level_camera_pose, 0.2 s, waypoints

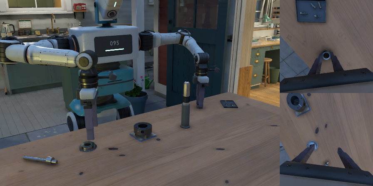R -180 418 888, 0 100 0, 5 0 -100, 100. L 332 514 1418, 0 100 0, 7 0 -100, 35. Base. Camera 540, 0 30 95, 100 1 0
R455604472500600500505500400100 L583628605500600500507500400035 B500500500

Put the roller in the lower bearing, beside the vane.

R455604472501600500505500400100 L583628605500600500507500400000
